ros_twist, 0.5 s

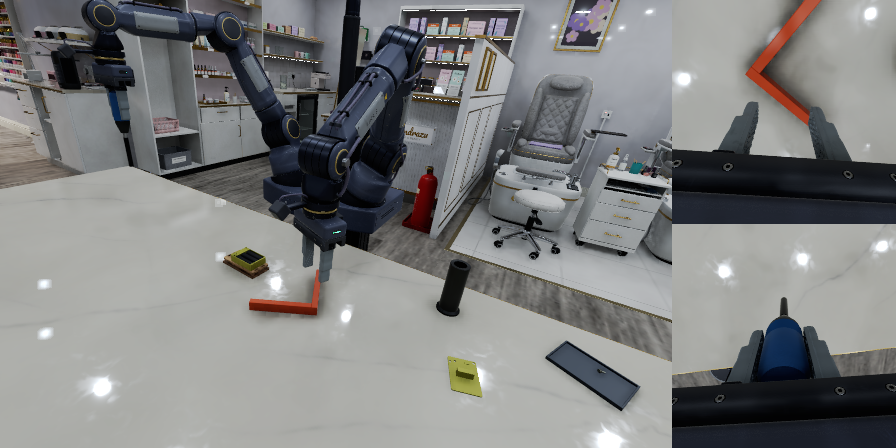R 502 -389 1042, 0 0 -100, -6 -100 0, 37. L 527 278 836, 1 0 -100, -39 -92 0, 49. Base. Camera 979 566 1192, -79 -44 -43, -52 85 8

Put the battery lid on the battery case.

right_twist: {linear: {x: 0.000, y: 0.001, z: 0.000}, angular: {x: 0.00, y: 0.00, z: 0.00}}
right_gripper: {position: 0.000}
left_twist: {linear: {x: 0.017, y: 0.236, z: -0.004}, angular: {x: 0.00, y: -0.01, z: -0.69}}
left_gripper: {position: 0.044}
cmd_vel: {linear: {x: 0.000, y: 0.000}, angular: {z: 0.000}}
